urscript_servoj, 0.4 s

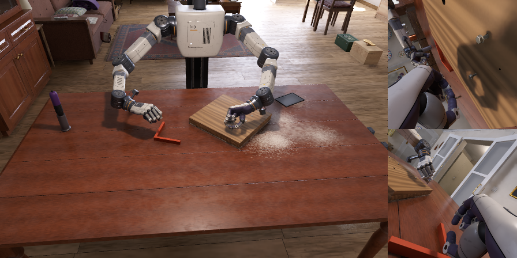R joints 54 44 -50 57 137 -57 -84, 684 -254 76, 29 55 -78, 37 69 62, 4, tips 18 33 106, 18 61 108, 7 44 74, -10 40 66, -21 39 60. L joints 73 24 -80 45 -40 53 21, 761 83 75, 76 -46 -46, 58 80 15, 0, tips 18 -41 106, 19 -54 107, 6 -44 69, -10 -41 62, -21 -40 56. Torso joints 595. Base. Camera 1732 -163 856, -78 6 -62, 8 100 0
servoj([0.9343, 0.7662, -0.8718, 0.9961, 2.3900, -1.0026, -1.4732]) # right
rq_move(243) # right
set_thumb([0.018, 0.033, 0.106]) # right
set_index([0.018, 0.061, 0.108]) # right
set_middle([0.007, 0.044, 0.074]) # right
set_ring([-0.010, 0.040, 0.066]) # right
set_little([-0.021, 0.039, 0.060]) # right
servoj([1.2820, 0.4176, -1.4046, 0.7864, -0.7024, 0.9170, 0.3611]) # left
rq_move(255) # left
set_thumb([0.018, -0.041, 0.106]) # left
set_index([0.019, -0.054, 0.107]) # left
set_middle([0.006, -0.044, 0.069]) # left
set_ring([-0.010, -0.041, 0.062]) # left
set_little([-0.021, -0.040, 0.056]) # left
set_torso([0.595])
set_base([0.000, 0.000, 0.0000])

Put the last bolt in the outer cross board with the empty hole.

set_ring([-0.010, 0.040, 0.065]) # right
servoj([1.2783, 0.4162, -1.4045, 0.7819, -0.7038, 0.9176, 0.3541]) # left
set_thumb([0.018, -0.042, 0.105]) # left
set_index([0.020, -0.052, 0.106]) # left
set_middle([0.006, -0.044, 0.070]) # left
set_ring([-0.010, -0.041, 0.061]) # left
